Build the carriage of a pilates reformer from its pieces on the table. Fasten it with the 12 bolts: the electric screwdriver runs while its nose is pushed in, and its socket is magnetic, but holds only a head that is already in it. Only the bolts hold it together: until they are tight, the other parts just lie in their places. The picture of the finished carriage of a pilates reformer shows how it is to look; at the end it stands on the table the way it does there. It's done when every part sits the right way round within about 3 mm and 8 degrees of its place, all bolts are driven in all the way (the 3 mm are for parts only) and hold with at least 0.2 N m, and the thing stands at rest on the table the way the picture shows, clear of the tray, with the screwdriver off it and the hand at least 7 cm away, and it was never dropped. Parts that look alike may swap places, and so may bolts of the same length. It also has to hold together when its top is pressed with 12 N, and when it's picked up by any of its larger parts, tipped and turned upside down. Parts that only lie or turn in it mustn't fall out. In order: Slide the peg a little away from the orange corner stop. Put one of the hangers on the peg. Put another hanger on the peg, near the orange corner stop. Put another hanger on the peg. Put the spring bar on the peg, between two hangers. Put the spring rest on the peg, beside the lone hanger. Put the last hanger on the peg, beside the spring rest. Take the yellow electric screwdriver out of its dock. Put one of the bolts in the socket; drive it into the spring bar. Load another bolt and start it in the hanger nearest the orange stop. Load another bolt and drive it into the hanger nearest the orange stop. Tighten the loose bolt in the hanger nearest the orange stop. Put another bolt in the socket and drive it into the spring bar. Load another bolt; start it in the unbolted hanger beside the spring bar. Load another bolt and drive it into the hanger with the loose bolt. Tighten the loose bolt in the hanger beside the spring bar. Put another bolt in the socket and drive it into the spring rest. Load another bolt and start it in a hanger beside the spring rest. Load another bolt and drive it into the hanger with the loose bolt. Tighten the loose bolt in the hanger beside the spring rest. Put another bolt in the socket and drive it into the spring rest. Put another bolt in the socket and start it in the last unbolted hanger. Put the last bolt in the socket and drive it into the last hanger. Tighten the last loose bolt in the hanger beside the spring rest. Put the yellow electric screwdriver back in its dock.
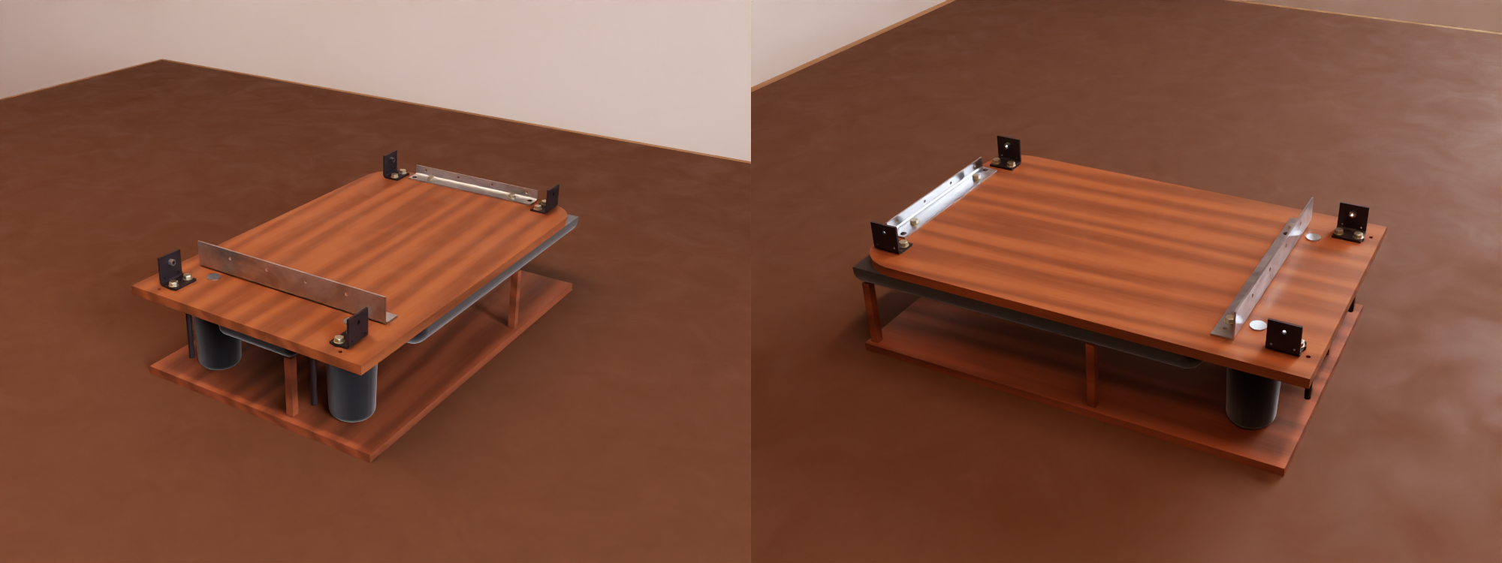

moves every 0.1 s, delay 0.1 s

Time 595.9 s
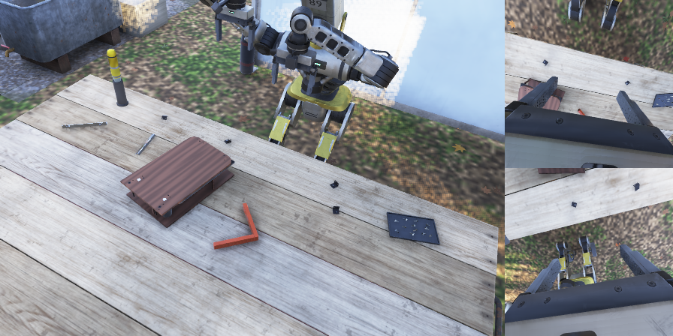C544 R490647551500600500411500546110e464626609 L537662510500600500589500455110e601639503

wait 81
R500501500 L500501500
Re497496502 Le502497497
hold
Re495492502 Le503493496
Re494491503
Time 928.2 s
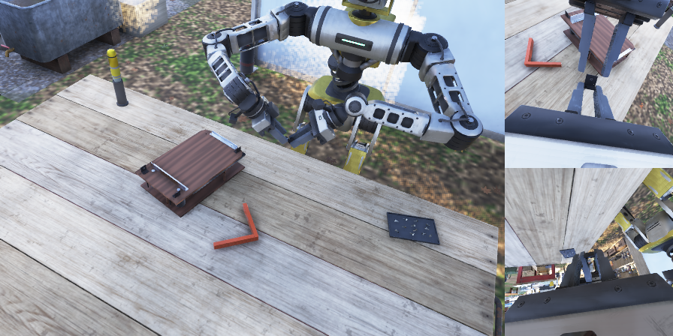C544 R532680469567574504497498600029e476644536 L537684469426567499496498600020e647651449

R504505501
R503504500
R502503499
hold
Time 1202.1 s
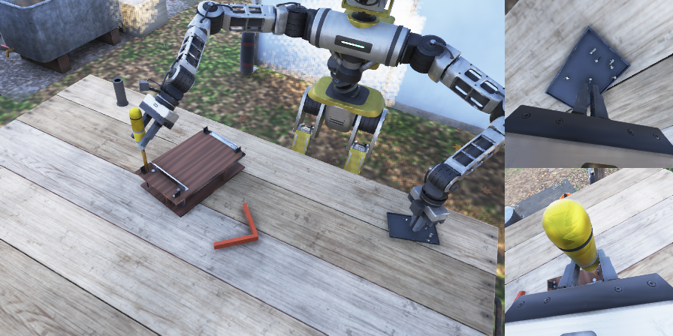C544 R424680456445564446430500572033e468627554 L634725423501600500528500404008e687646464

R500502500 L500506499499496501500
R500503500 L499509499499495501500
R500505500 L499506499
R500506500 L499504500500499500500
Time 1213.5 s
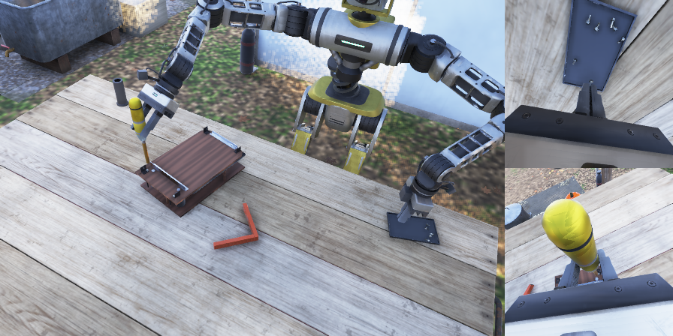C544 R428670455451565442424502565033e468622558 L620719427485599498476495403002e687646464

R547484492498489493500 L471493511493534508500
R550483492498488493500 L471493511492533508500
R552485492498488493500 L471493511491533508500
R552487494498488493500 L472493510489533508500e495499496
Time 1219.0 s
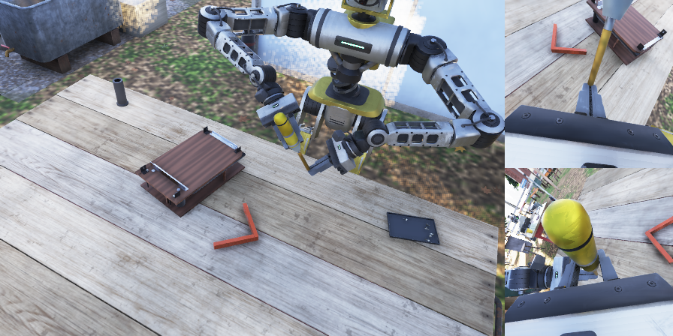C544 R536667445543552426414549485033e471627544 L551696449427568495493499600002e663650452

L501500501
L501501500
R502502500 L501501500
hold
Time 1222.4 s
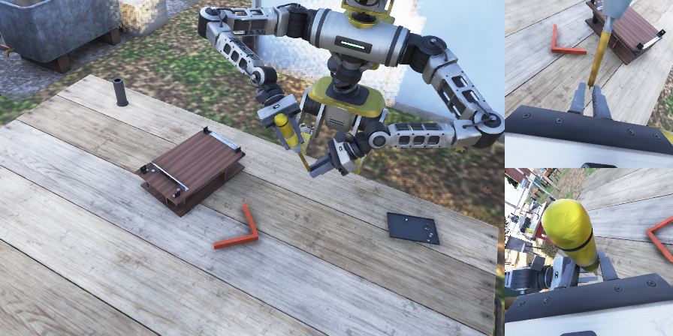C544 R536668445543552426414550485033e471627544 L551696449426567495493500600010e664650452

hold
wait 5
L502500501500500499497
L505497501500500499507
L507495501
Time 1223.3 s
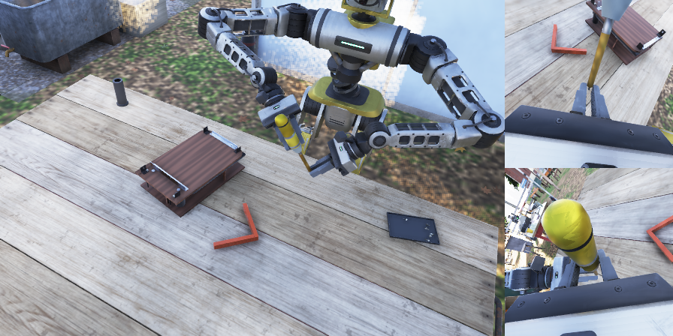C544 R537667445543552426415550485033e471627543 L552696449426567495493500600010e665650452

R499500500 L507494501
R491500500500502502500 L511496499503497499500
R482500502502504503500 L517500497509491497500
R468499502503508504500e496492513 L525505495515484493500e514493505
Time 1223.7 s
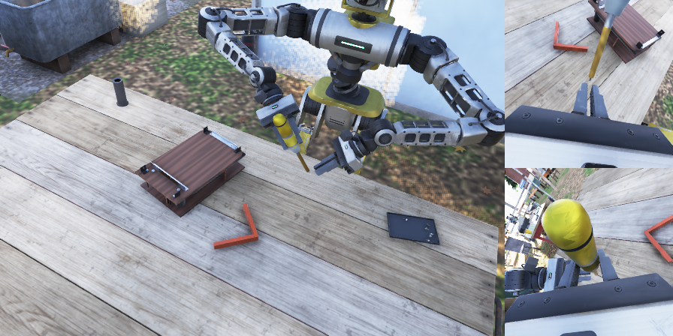C544 R532668445540553425413548488033e471627545 L558695448428569495487493599007e669649454

R456499503504511506500 L533509493521478490500
R447499503504512507500 L538511492523474489500
R445500503504512507500 L540513493523472488505
R444500503504513507500e498495515 L540512493521471488500
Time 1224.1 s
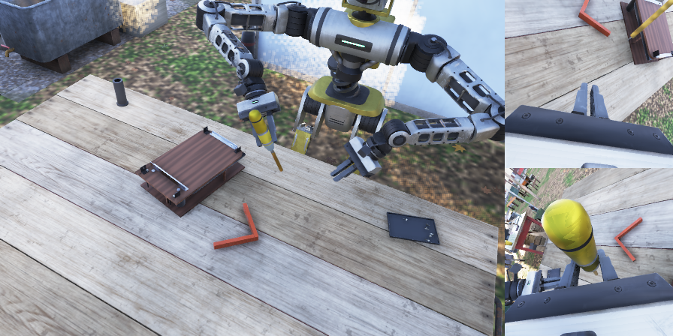C544 R511668446521561423408540506033e469624553 L574700445442581495449468580007e677646457

R443500503504513507500 L541509494519470488500e516492508
R443499504503513507500 L541508494518469488500
R443499505503513507500 L541509493516468488500
R444501506503513507500 L541512492515467487500
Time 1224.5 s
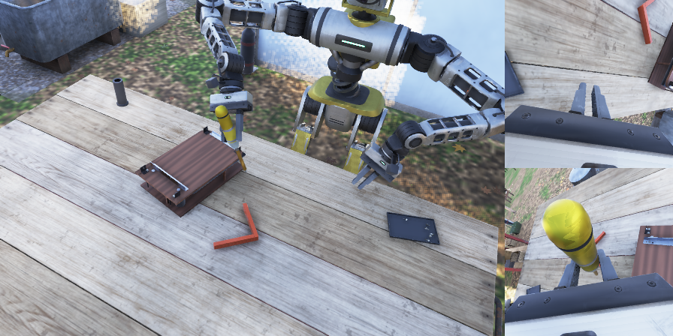C544 R489668447502566424408530524033e468622557 L590703443457590496418463543012e682643460

R444498504503513507500 L540511491514466487500
R445497504503513508500 L540511490512466488500
R446497505502513508500 L540510490510466488500
R446497506502514507500e501497498 L540510491508465487503
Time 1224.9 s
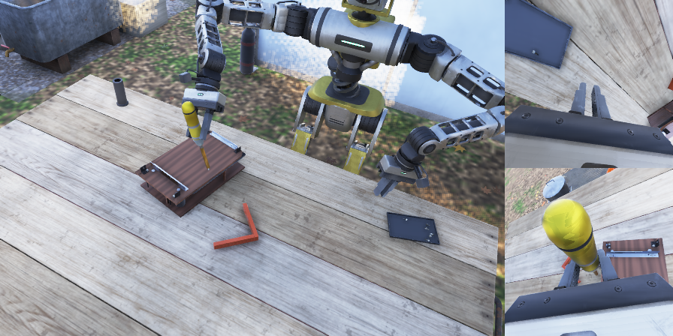C544 R461668449477568430413518545033e468623559 L610709439478598498404478482012e689642464

R445498506502514507500 L540509492506465487500e507496504
R446498505502513508500e502498492 L538511492504467488496
R446499506502513508500 L533513493503469489500
R449499505502512508500 L523518497502478492500
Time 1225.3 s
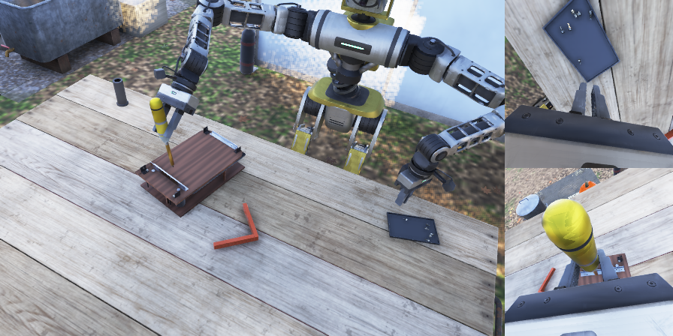C544 R437667452456566439422507563033e468622556 L626714436497600499423497436011e691641466

R453503506502512507500 L511523500500491496500
R466507504501509505500 L504522501
R484513502 L502517501
R496514500 L501512501500500500500
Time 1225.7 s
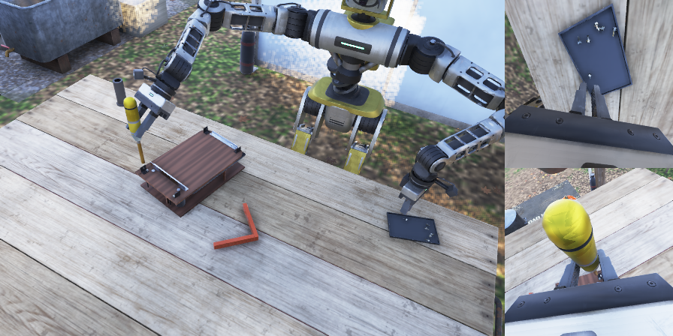C544 R422671453445564447431500572033e469624552 L629723436501600499428500430011e690643466

R501512500e500502498 L500507500
R502508500 L500503499
R501505500
hold
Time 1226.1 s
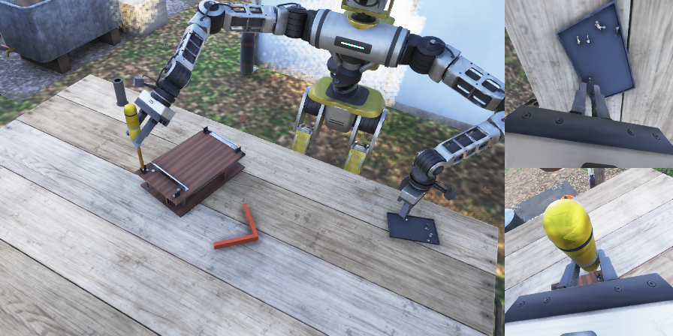C544 R422675453445564447431500572033e469625551 L630725436501600499429500430011e690644465

hold
hold
hold
hold
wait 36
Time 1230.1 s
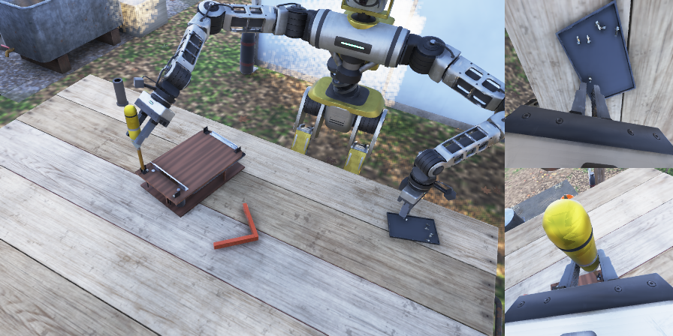C544 R422675453445564447431500572033e469626551 L630725436501600499429500430011e690644465

hold
R501500501
R501502501
R500503501
R499503500
R500503500
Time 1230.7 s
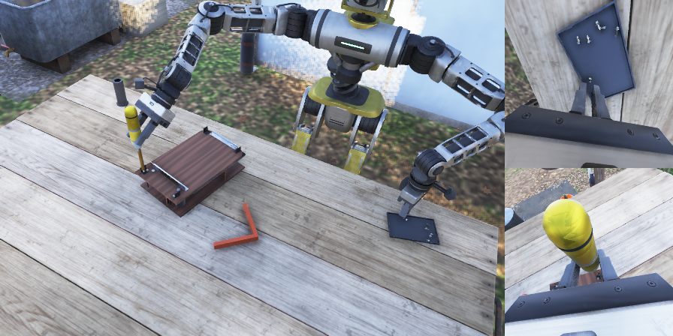C544 R422677454445564447431500572033e469626551 L630725436501600499428500430011e690644465

R501502501
hold
R500500501
R500500500
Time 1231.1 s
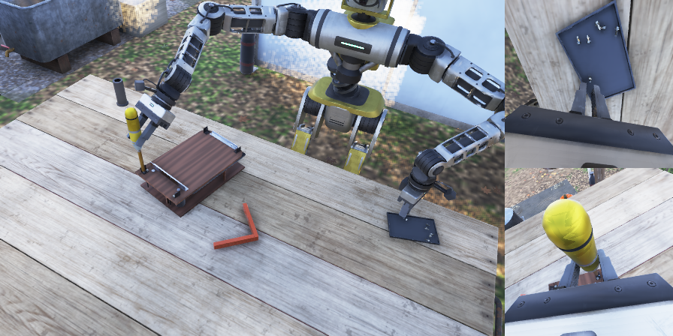C544 R422678454445564447431500572033e469627551 L630725436501600499428500430011e690644465

R500500500
R500500500
R500501501
hold
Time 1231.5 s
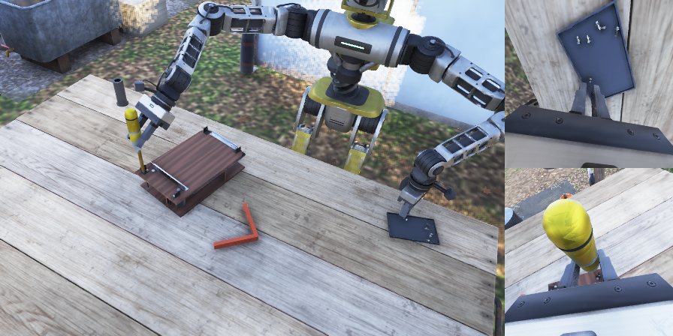C544 R422679454445564447431500572033e469627551 L630725436501600499429500430011e690644465

hold
R501499500
hold
hold
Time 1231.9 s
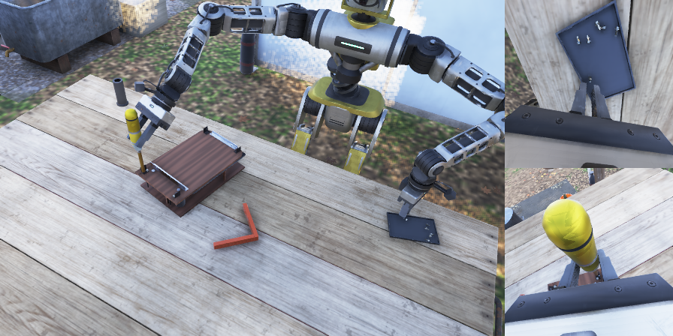C544 R422679454445564447431500572033e469627551 L630725436501600499428500430011e690644465

hold
hold
hold
R500499500
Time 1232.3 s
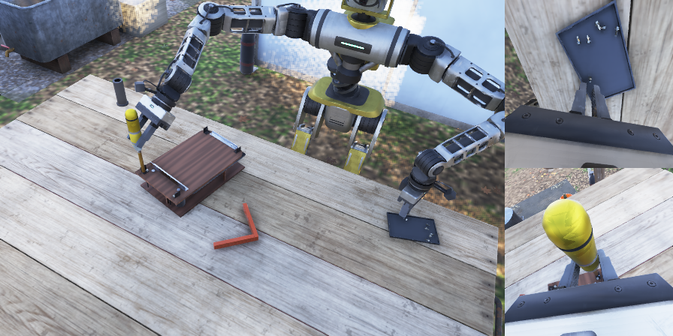C544 R422679454445564447431500572033e469627551 L630725436501600499428500430011e690644465

hold
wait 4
R501500501
hold
R500500500
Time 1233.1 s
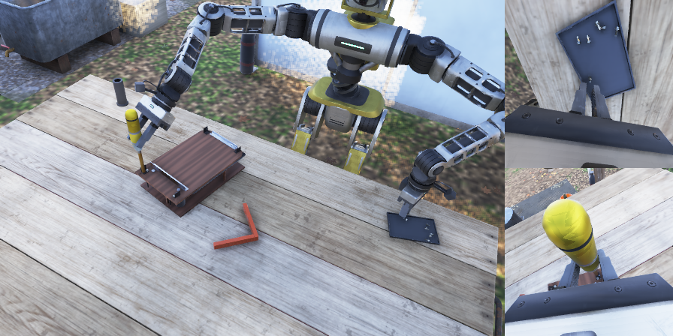C544 R422679454445564447431500572033e469627551 L630725436501600499429500430011e690644465

R500501500
hold
hold
R501500501
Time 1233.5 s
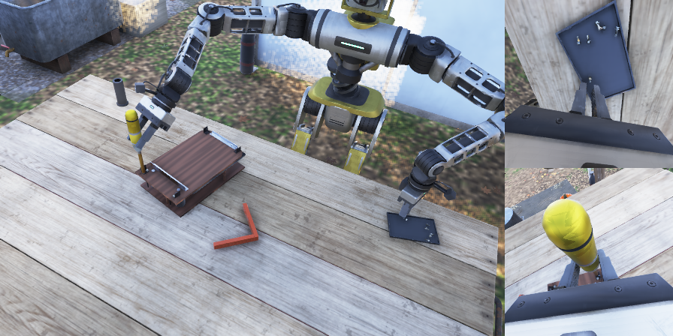C544 R422680454445564447431500572033e469627551 L630725436501600499429500430011e690644465

hold
hold
hold
hold
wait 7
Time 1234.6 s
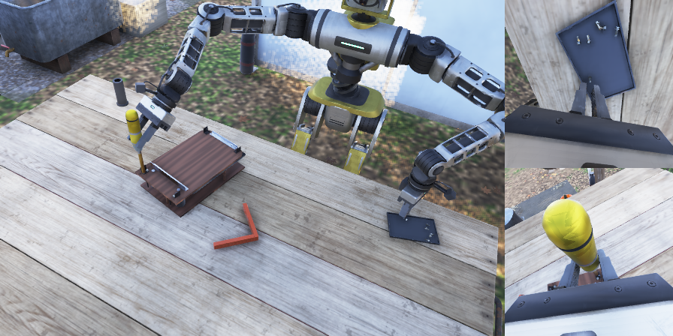C544 R422680454445564446431500572033e469627551 L630725436501600499428500430011e690644465

hold
hold
hold
hold
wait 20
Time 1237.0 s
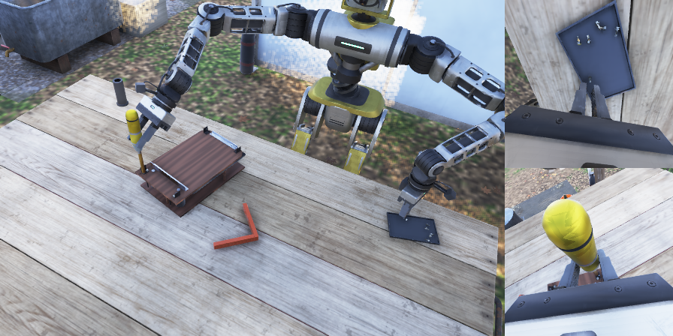C544 R422680454445564446431500572033e469627551 L630725436501600499429500430011e690644465

hold
hold
hold
hold
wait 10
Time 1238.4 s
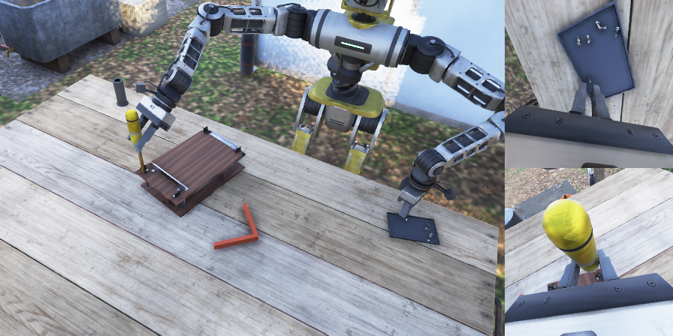C544 R422680454445564446431500572033e469627551 L630725436501600499429500430011e690644465

hold
hold
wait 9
R500501500 L504502497500501500500
R500503500 L507505494500503501500
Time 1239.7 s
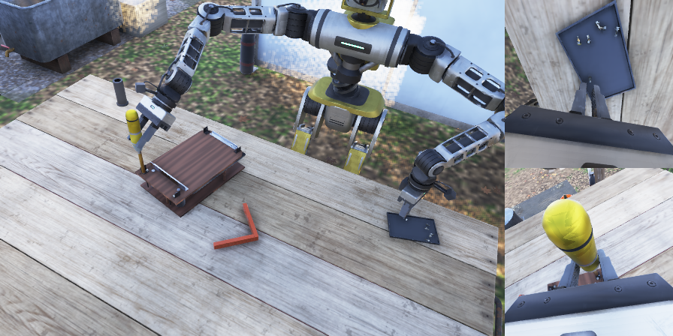C544 R422680454445564446431500572033e469627551 L630725436501600499428500430011e690644466

R500504500 L508506492501504501500
R500505500 L507506492501503500500
R500506500 L504505495
R500506500 L501505499
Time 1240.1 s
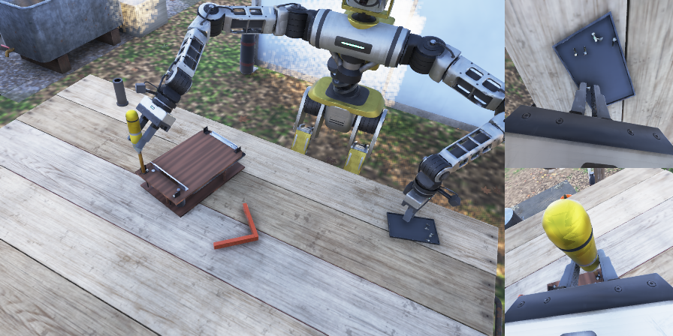C544 R422680454444564446431500572033e469628551 L633727432500600500425500433011e690644466

L499505500
L499504500
L499502500
R500505500
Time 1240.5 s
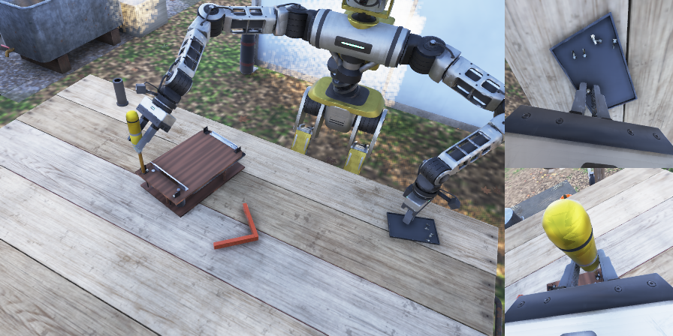C544 R422680454444564446431500572033e469628551 L633729433500600500425500433011e690645466

hold
R500506500 L500500499500500500496
hold
R499505500
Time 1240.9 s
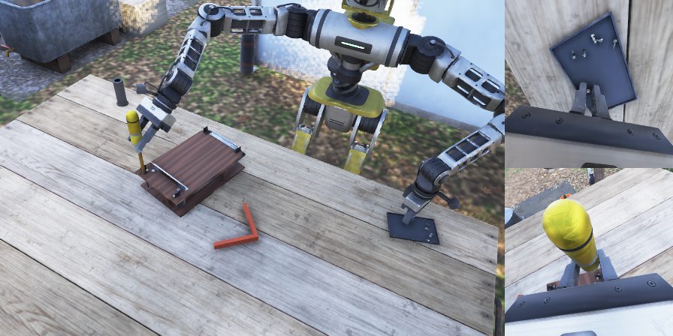C544 R422681454444563446431500572033e469628551 L633729432500600500425500434007e690645466

hold
hold
hold
hold
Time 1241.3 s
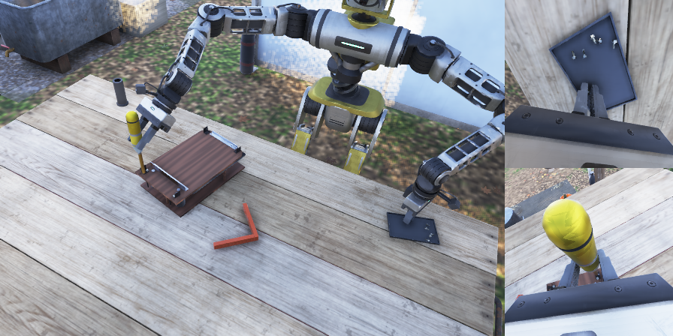C544 R422681454445564446431500572033e469628551 L633729432500600500425500433007e690645466

L500500500500500500497
hold
R500505500
L499499500
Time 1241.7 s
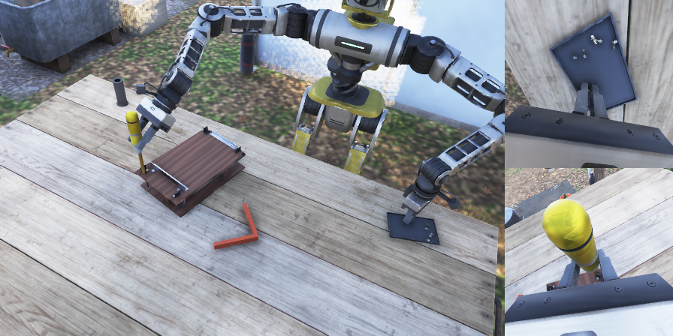C544 R422681454445564446431500572033e469628551 L633729432500600500425500433006e690645466

L498498498
L497499495
L496500494
R500505500 L496500494
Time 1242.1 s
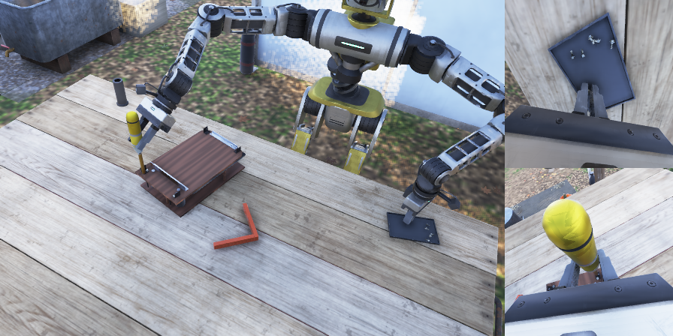C544 R422681454444564446431500572033e469628551 L632729431500600500425500433006e689645465

L498501496
L500503498
hold
L500501500500500500504
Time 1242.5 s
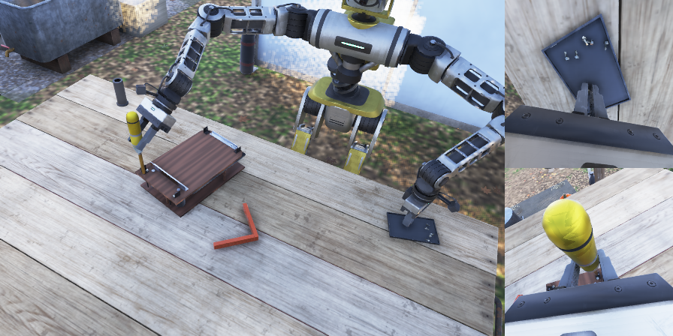C544 R422681454444564446431500572033e469628551 L632729430500600500425500433006e688646464

hold
R500505500
hold
hold
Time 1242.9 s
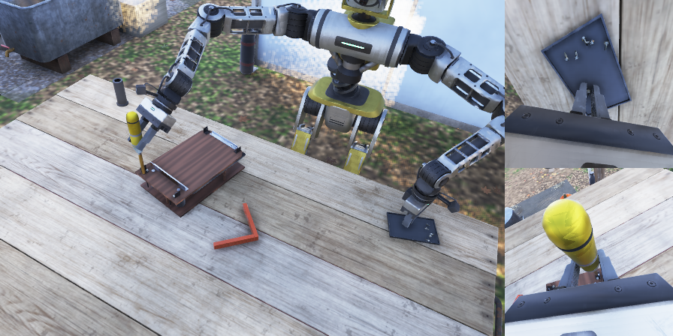C544 R422681454444564447431500572033e469628551 L632729430500600500425500434010e688646464

R501503500
R501501500
R500499500 L498500501500498500500
R500499499 L497500502500495500500
L496500503500492500500
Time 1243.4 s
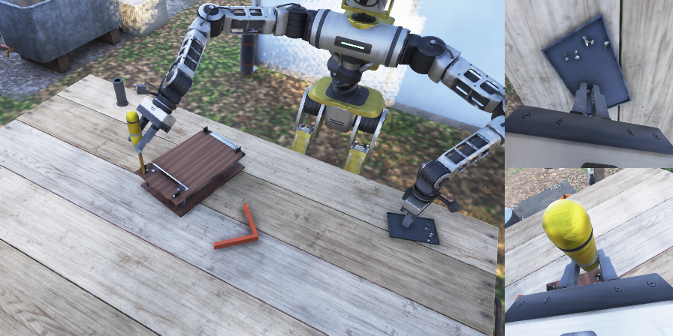C544 R422680454444564447431500572033e469628551 L631729430500600500427500432010e688646464

R500500500 L495500504500490500500
L494500505500489500500
L494500505500489500500
L496500504500491500500
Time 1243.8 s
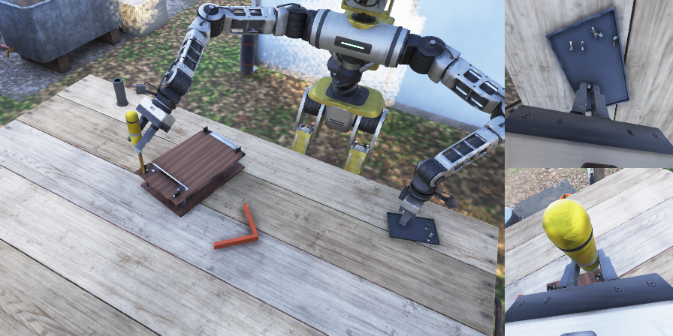C544 R422680454445564447431500572033e469628551 L629729432500600500437500423010e688646464

L497501502500493500500
L498502501
L499503500500499500500
hold
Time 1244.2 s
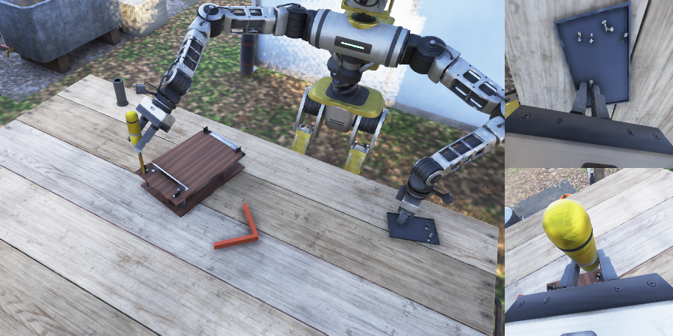C544 R422680454445564447431500572033e469628551 L628730433500600500445500416010e687647464

R501500499500500500500
hold
L500503500500500500496
R500500500
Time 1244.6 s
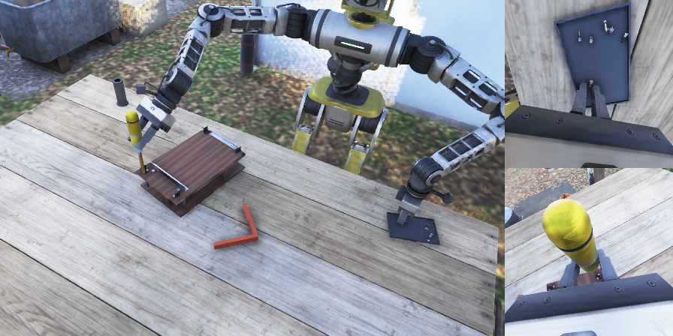C544 R422680454444564447431500572033e469628551 L628730433500600500445500416003e687647464

hold
hold
hold
hold
L499503500500500500495
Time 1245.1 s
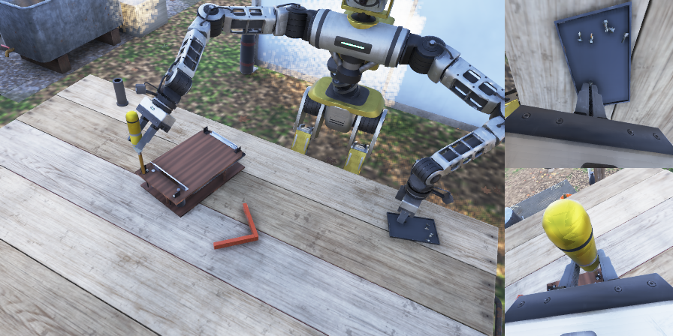C544 R422680454444564447431500572033e469628551 L628730433500600500445500416003e687647464

hold
hold
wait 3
L500502500
L501496500
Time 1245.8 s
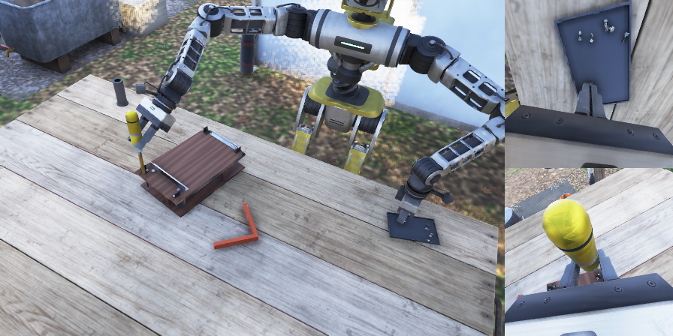C544 R422680454445564447431500572033e469628551 L628730433500600500445500416002e687647464

L501489499
L501483499
L501484500
L501490500
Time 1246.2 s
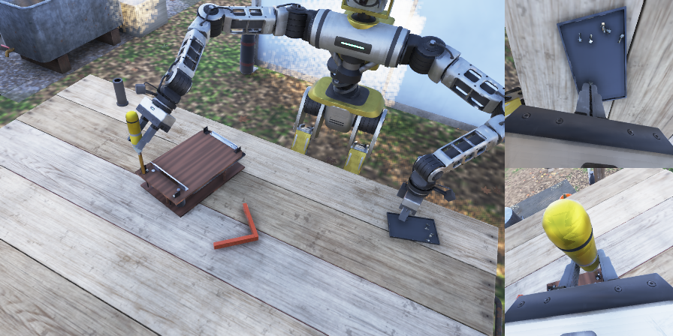C544 R422680454445564447431500572033e469628551 L628724433500600500445500416002e689645465

hold
hold
hold
hold
hold
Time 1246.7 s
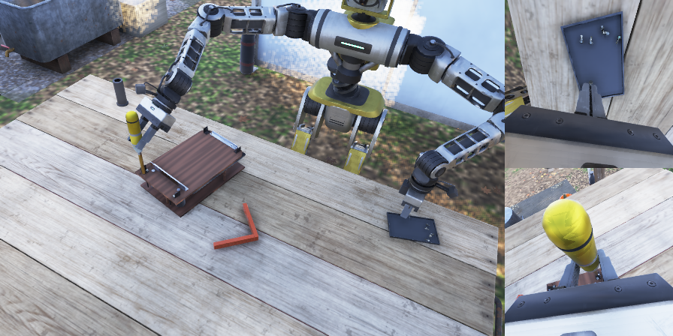C544 R422680454444564447431500572033e469628551 L628723433500600500445500416002e689644465

hold
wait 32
R500500500500499500500
R500499500500496500500
R500498500500495500500
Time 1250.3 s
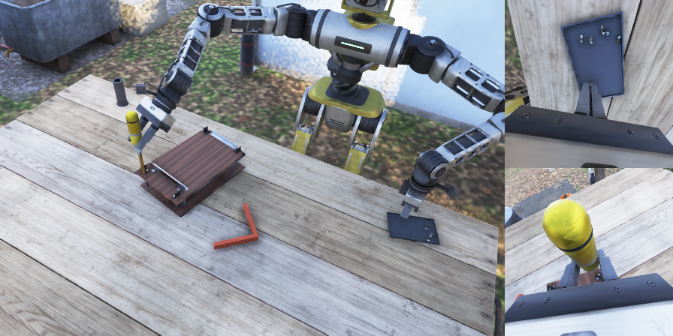C544 R422680453446564445429500570033e469628551 L628723433500600500445500416002e689644465

R500498500500497500500
R500497499
hold
R500496500
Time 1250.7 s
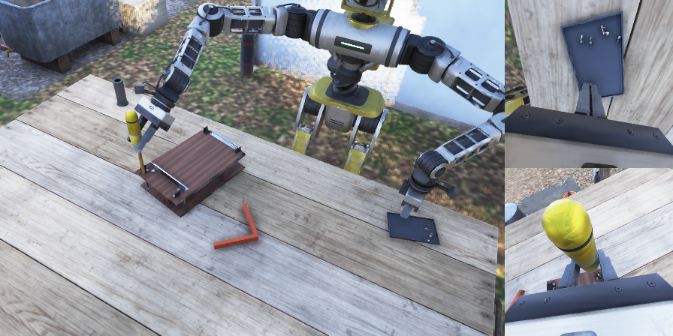C544 R422680453448564444427500568033e469628552 L628723433500600500445500416002e689645465

R500495500
hold
R501496500
R501498500
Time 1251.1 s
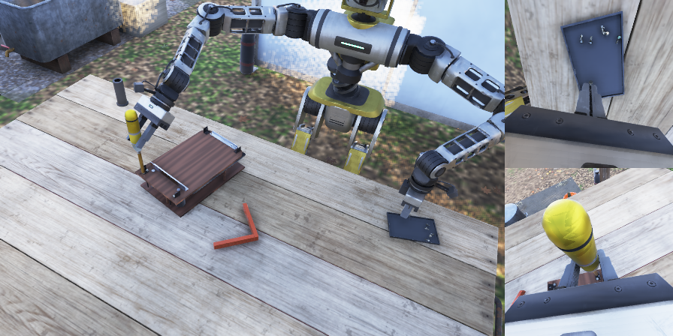C544 R422679453447564444427500568033e469628552 L628723433500600500445500416002e689644465

hold
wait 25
R500497500
R500496500
R501496501
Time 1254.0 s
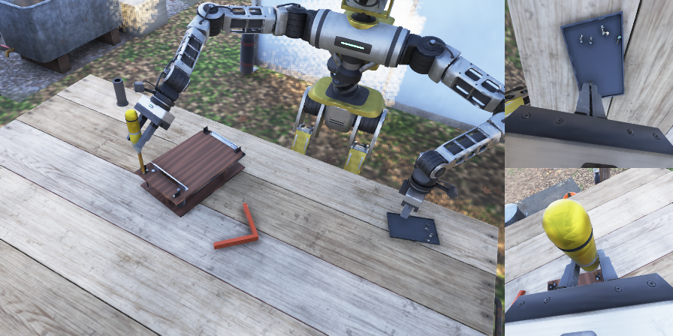C544 R422679453447564444427500568033e469627552 L628723433500600500445500416002e689644465

R502498502
R502498503e500496502
R503498503 Le499498500
R504498503e499498504
